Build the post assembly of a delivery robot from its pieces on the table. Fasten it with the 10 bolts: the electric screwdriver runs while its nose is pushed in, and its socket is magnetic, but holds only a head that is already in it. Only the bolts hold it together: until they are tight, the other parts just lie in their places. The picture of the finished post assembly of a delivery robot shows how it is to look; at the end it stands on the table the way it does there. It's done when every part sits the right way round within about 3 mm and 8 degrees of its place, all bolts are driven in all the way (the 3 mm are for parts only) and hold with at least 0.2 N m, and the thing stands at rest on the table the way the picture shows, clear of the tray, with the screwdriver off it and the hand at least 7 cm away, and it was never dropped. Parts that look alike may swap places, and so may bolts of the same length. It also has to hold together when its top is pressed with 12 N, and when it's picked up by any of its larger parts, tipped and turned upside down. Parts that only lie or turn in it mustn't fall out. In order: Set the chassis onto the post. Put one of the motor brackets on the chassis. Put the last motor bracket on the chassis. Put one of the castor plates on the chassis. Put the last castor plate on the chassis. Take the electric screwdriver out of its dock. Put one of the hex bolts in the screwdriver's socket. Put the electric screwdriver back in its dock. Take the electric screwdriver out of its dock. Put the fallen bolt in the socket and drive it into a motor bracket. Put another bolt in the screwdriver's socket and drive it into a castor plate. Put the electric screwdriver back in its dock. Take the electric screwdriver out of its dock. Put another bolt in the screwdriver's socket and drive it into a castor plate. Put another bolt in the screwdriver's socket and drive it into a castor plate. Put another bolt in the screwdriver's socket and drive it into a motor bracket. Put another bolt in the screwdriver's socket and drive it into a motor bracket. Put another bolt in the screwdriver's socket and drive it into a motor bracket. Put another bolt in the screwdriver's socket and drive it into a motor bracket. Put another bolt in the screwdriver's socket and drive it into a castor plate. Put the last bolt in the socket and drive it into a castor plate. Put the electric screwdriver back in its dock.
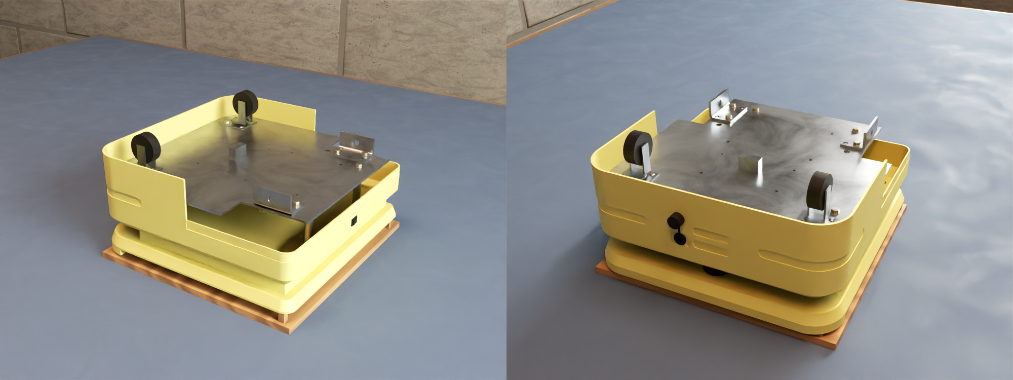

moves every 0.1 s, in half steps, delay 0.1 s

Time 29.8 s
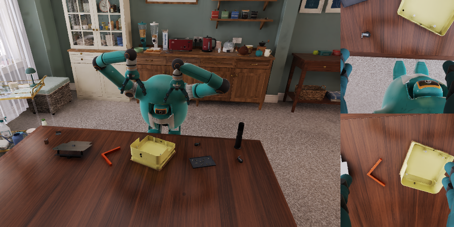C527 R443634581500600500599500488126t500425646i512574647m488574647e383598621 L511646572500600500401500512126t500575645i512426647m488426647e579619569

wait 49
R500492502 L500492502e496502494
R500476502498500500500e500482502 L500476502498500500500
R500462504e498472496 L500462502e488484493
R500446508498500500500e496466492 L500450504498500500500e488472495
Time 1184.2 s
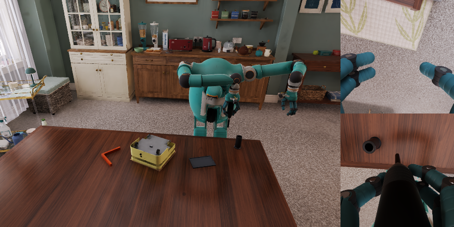C527 R600667573499600501400499499021t500481646i512522646m488516647e526616586 L692664573500600500493500600060t500539638i512462638m488462638e725607639

B499532500
B499529500
B499526500
B499521500
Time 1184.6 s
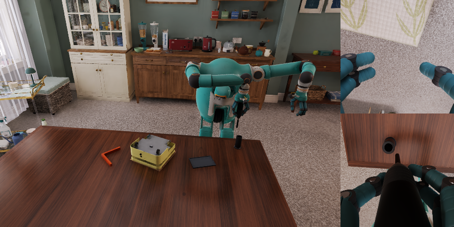C527 R614667572498600501400498499021t500481646i512522646m488516647e540616585 L706664572500600500493500600060t500539638i512462638m488462638e740607638

B499515500
B500509500
hold
hold
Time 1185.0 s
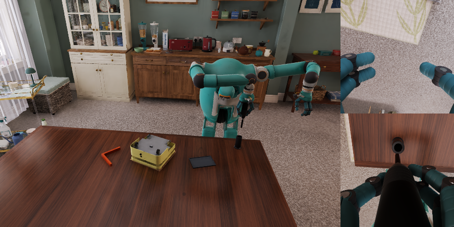C527 R620667572498600501400498499021t500481646i512522646m488516647e548616584 L712664572500600500493500600060t500539638i512462638m488462638e747607637

hold
hold
hold
hold
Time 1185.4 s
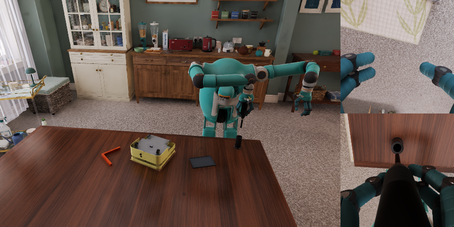C527 R620667572499600501400499499021t500481646i512522646m488516647e548616584 L711664572500600500493500600060t500539638i512462638m488462638e747607637

hold
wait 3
E500499
E490484
E472456
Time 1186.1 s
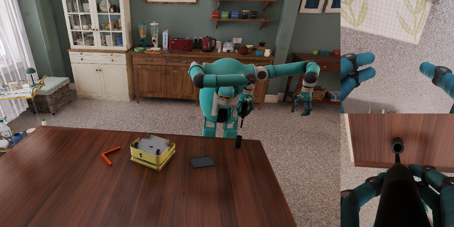C527 R620667572499600501400499499021t500481646i512522646m488516647e548616584 L712664572500600500493500600060t500539638i512462638m488462638e747607637

E452426
E441409
E444413
E460438
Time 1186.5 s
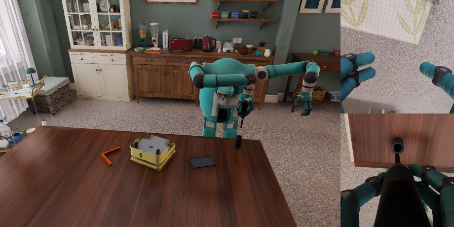C527 R620667572499600501400499499021t500481646i512522646m488516647e548616584 L712664572500600500493500600060t500539638i512462638m488462638e747607637

hold
hold
hold
hold
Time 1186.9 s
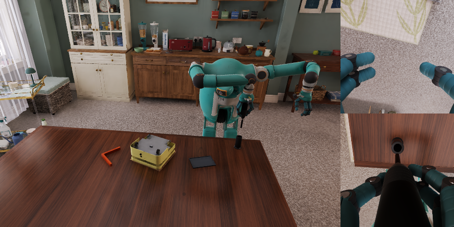C527 R620667572499600501400499499021t500481646i512522646m488516647e548616584 L712664572500600500493500600060t500539638i512462638m488462638e747607637

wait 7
E511507
E536522
E569541
E601560
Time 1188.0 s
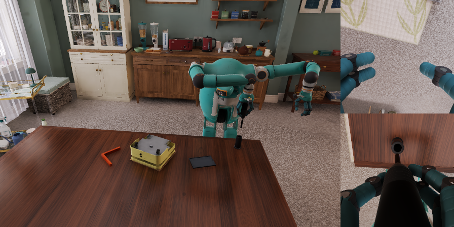C527 R620667572499600501400499499021t500481646i512522646m488516647e548616584 L712664572500600500493500600060t500539638i512462638m488462638e747607637

E624574
E634580
E629578
E610567
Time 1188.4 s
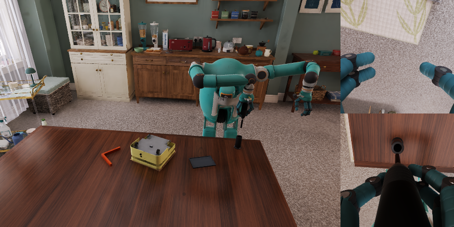C527 R620667572499600501400499499021t500481646i512522646m488516647e548616584 L712664572500600500493500600060t500539638i512462638m488462638e747607637

E579548
hold
hold
hold
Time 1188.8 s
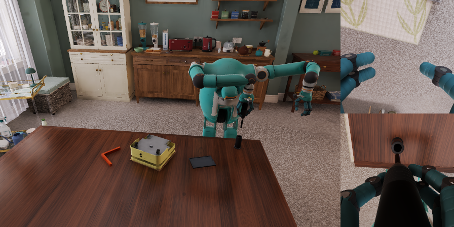C527 R620667572499600501400499499021t500481646i512522646m488516647e548616584 L712664572500600500493500600060t500539638i512462638m488462638e747607637

hold
hold
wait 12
R500504500
R498512500
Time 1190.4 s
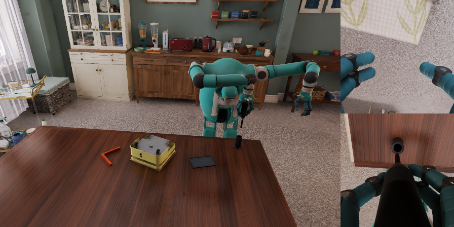C527 R620667572499600501400499499021t500481646i512522646m488516647e548616584 L712664572500600500493500600060t500539638i512462638m488462638e747607637

R498524500
R500532500
R500536500
R500536500
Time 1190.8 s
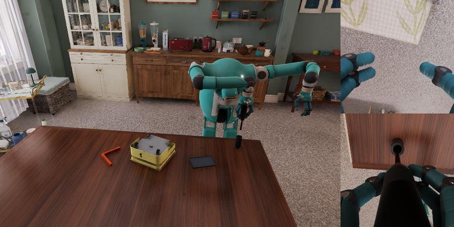C527 R620673572499600501400499499021t500481646i512522646m488516647e547619584 L712664572500600500493500600060t500539638i512462638m488462638e747607637

R500536500
R498534498
R500528498
R502522498
